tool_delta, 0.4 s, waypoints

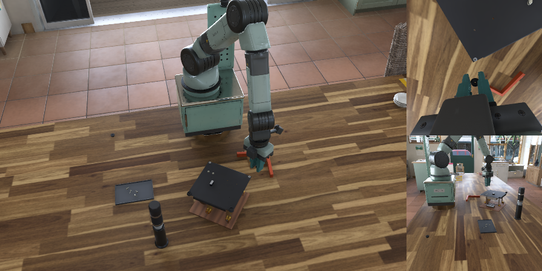R 162 1060 922, 1 100 0, -70 1 71, 18. Camera 1213, -2 70 71, 100 3 0

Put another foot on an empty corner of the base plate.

R537508509500501509497
